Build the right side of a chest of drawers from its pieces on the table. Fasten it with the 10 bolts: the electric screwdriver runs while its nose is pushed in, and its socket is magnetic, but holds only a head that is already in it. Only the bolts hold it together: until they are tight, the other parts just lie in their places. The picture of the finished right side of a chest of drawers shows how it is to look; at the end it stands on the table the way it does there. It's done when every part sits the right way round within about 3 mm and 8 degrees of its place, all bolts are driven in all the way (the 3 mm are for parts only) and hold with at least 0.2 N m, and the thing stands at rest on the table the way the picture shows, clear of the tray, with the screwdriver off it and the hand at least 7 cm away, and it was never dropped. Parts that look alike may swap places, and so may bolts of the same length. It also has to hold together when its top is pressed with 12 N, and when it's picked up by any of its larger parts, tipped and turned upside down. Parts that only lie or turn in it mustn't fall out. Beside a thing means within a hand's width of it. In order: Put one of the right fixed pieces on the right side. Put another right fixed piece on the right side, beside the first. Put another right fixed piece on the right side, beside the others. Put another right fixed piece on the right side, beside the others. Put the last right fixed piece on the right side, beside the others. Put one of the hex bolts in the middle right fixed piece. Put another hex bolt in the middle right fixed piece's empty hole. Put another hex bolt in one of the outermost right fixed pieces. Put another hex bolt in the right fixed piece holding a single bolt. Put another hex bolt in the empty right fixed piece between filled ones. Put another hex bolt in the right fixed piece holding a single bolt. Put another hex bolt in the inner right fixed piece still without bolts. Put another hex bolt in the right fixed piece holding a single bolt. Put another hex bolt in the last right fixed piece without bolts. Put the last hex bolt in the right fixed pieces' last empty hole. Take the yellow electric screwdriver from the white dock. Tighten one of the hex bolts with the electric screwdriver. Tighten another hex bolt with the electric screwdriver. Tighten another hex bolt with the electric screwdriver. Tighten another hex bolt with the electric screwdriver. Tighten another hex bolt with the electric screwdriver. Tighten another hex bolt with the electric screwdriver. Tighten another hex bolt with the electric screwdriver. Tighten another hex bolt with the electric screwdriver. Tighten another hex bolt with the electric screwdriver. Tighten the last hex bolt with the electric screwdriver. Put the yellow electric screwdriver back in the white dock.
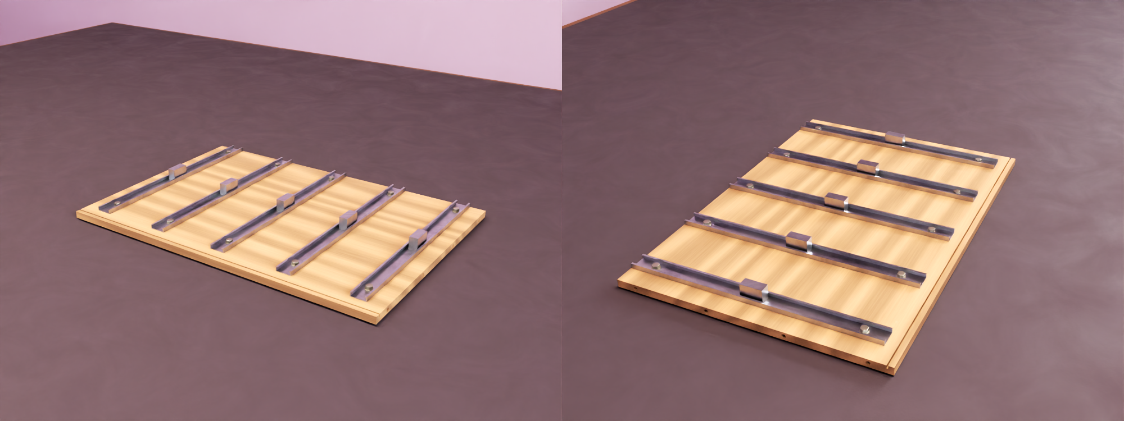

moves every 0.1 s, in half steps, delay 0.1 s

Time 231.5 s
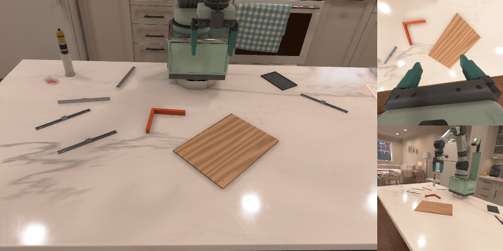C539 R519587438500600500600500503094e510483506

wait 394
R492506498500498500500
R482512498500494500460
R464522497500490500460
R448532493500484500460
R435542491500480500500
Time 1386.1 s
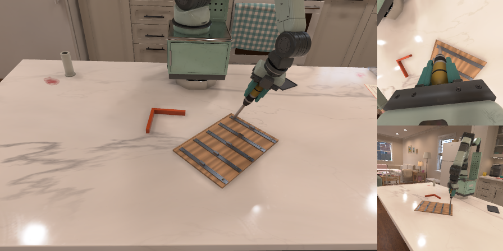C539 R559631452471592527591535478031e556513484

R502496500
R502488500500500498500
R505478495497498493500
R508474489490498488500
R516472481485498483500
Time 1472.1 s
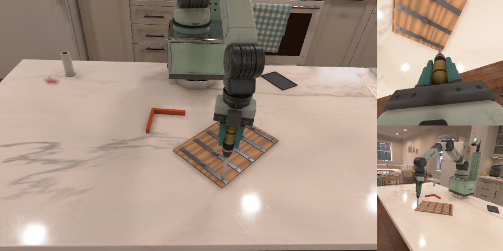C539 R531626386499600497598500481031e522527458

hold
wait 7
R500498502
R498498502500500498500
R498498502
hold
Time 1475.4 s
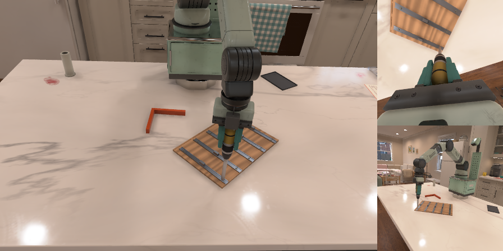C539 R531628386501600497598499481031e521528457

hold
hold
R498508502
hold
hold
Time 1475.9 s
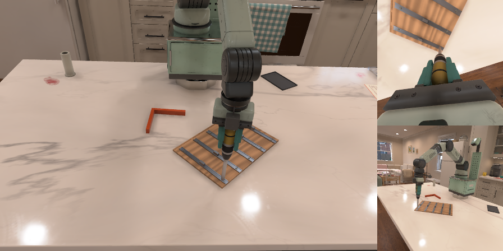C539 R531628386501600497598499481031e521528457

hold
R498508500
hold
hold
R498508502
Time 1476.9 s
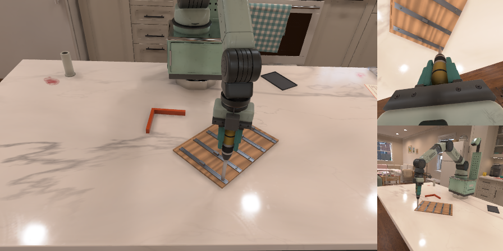C539 R531629386501600497598499481031e521528457

R498508502
hold
R498508502
hold
hold
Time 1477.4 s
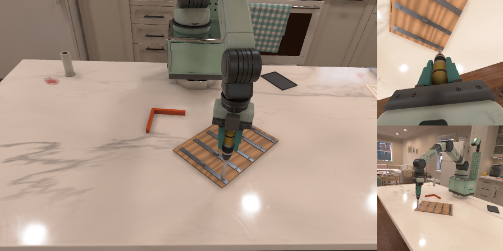C539 R531629386501600497598499482031e521528457

hold
hold
R498510500
hold
R498508502
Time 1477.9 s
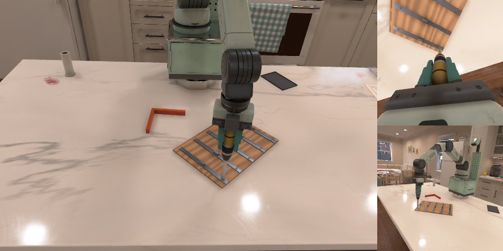C539 R531629386501600497598499481031e521528457

hold
hold
hold
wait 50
R498506502
R498502502
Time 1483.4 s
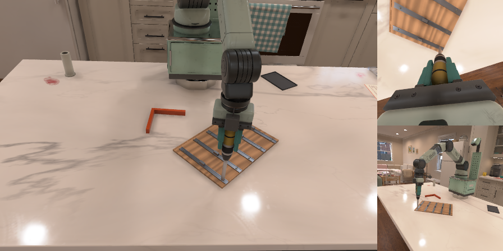C539 R531629386501600497598499481031e521528457

R493502505498500500500
R488504510495500495500
R483506513491500492500
R483506515489500492500
R481504514489500492500
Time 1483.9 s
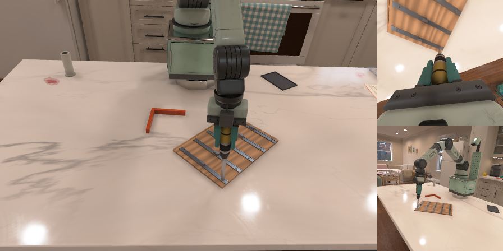C539 R529629388507599491598491482031e517524458

R480506516489502492500
R478510516488502491500
R480510516488500491500
R480510516488500491500
R480510516489502492500
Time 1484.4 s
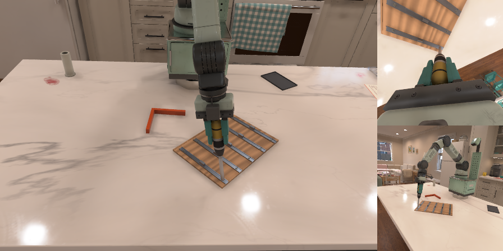C539 R525630392519596479596477484031e506517462

R483512515489502492500
R485510513491502494500
R488508510493500494500
R491508506495500497500
R495506505496502499500
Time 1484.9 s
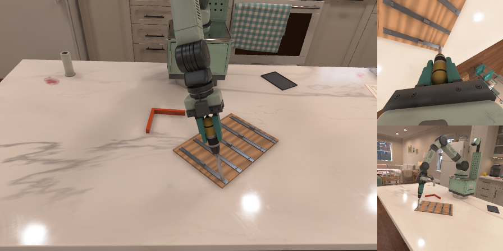C539 R521631395529591470593466487031e491516464

R495500503
R495492503
R495482505
R491466512502504500500
R478454520502508498500
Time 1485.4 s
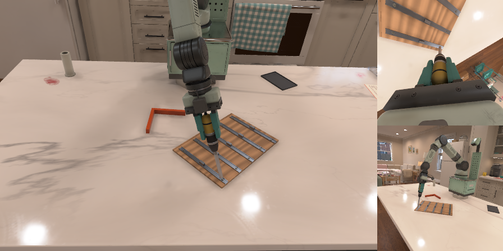C539 R520629396528591469593466486031e489515466

R461444531503514495500
R450440543506518493500
R442442551507520493500
R437444556507522493500
R431450559508524491500
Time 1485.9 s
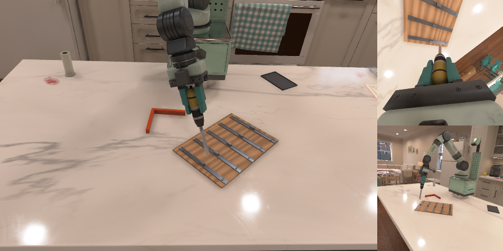C539 R508614407528591468588463470031e485502479

R424456560510526492500
R422464561510526492500
R425468564510524492500
R425470564509526494500
R423472566509528494500
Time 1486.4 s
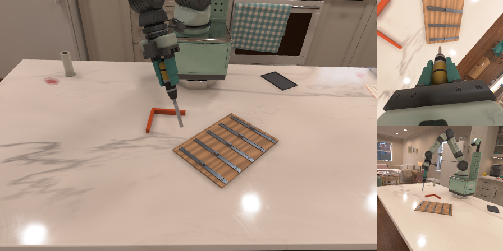C539 R488603424527591469575460447031e479492497

R425478566512526492500
R427484565512526492500
R429486565511528494500
R431486565511528496500
R427488567511526496500
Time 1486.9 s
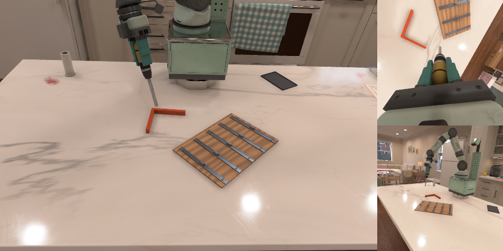C539 R468598443525593472556462426031e478486510

R425492568511526494500
R425494568509528494500
R425494566511530496500
R428496563511528498500
R428496563511528498500
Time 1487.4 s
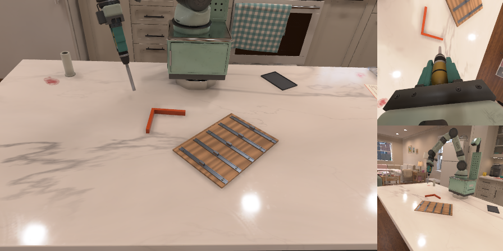C539 R449596461522594475533468411031e477484517

R428494563511528496500
R430494563513528497500
R432496563511528498500
R433498566510528500500
R434498564510528500500
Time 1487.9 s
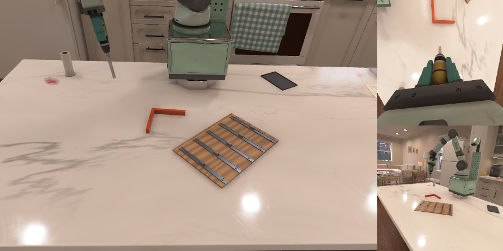C539 R429595479519596479507477403031e473485520

R432498563513530499500
R428500563512530500500
R430504561510528500500e465514509
R432506563510528502500
R431508565510530502500
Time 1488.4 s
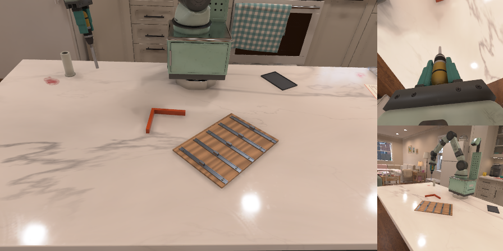C539 R411596496514598484480487403031e466488522

R433504566512530502500
R431500569512530502500
R429496569509530504500
R429496567509530504500
R431496565511530506500
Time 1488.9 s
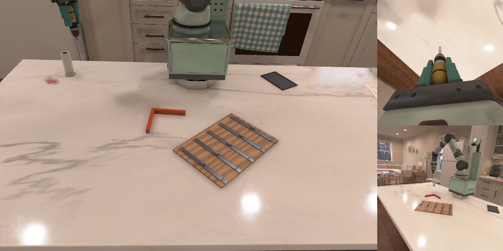C539 R392597515508599490453495412031e457493523

R436498562511530506500
R439498559509530506500
R438498561509530506500
R446498556509526508500
R451500547507522507500
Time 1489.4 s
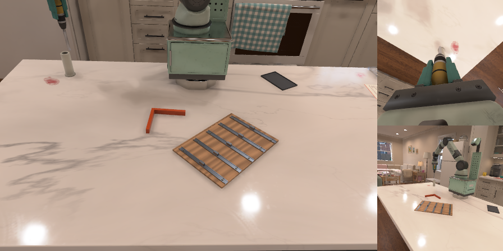C539 R375596532502600498431500428031e447500524

R464498534505518505500
R477498522504512503500
R489498512
hold
hold
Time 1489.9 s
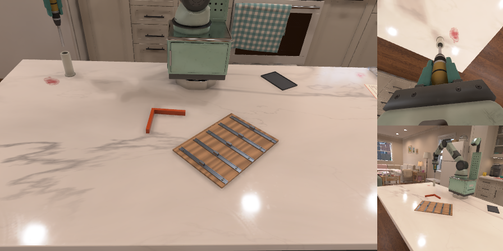C539 R368596539499600502423500437031e443504525

hold
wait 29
R498500500
R498504500
R500512500
R500520500
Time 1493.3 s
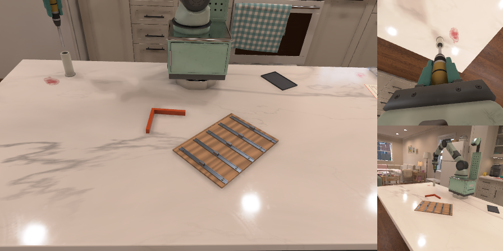C539 R368597539499600502423500436031e442504525

R498530500
R500542500
R502552502
R502558502
R502562500
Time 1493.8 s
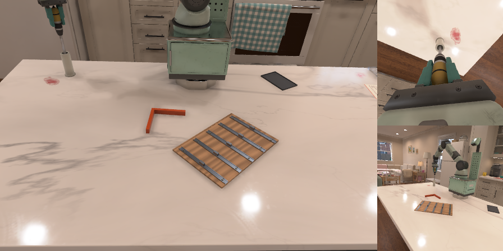C539 R368608539499600502423500436031e439508525

R505560497
R503556496
R500552498
R500542500
R500532500
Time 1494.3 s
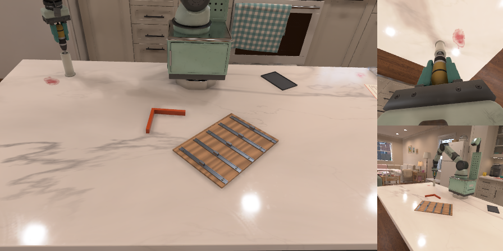C539 R369624539499600502423500436031e433515524

R498522502
R498516500
R498510500
R500506498500500500500
R500504498500500500500
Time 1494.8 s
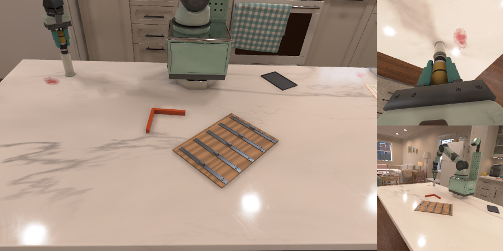C539 R368629539498600502423500436031e431518524

hold
hold
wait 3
R500504498500500500525
hold
hold
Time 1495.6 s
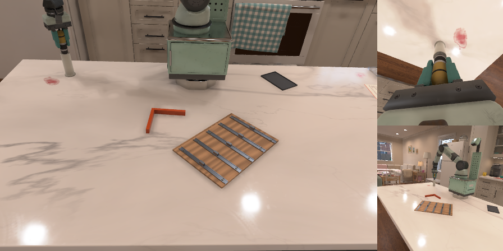C539 R368629539498600503423500436038e431518524

hold
hold
hold
R500496500
R500490500e504492509
R500478500
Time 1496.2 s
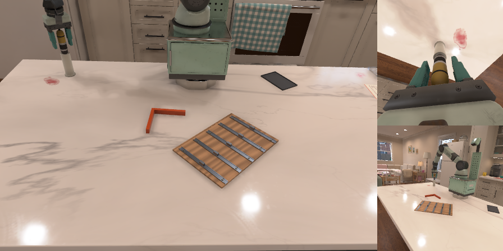C539 R368629539498600503423500436056e431519524

R500466502
R500454502
R498446502
R496440499
R498440500
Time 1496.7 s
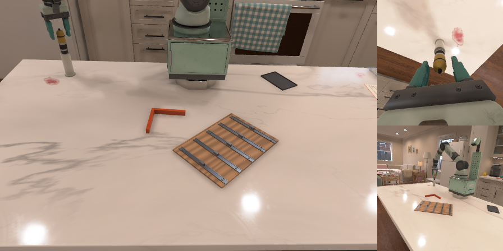C539 R368618539498600502423500437056e434513525

R498442500
R498450500
R500462500
R500474500
R500486500
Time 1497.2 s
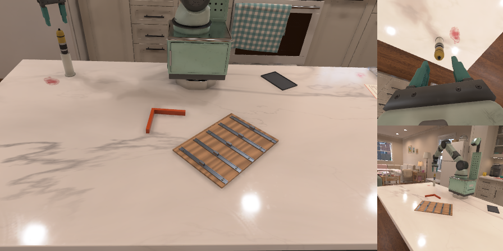C539 R368605539498600502423500437056e439507525

R500494500
hold
hold
hold
hold
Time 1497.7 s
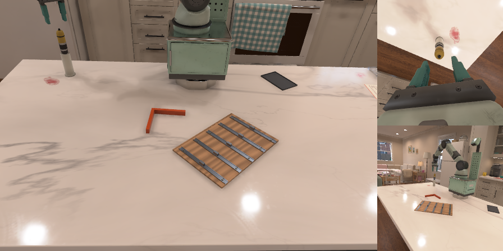C539 R368603539498600502423500437056e440507525

hold
hold
hold
hold
hold
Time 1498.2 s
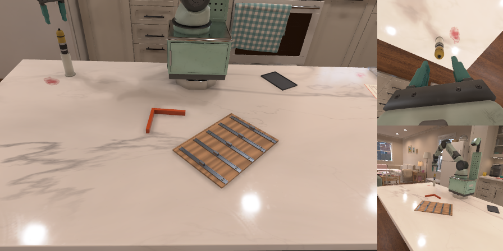C539 R368603539498600502423500437056e440507525

done
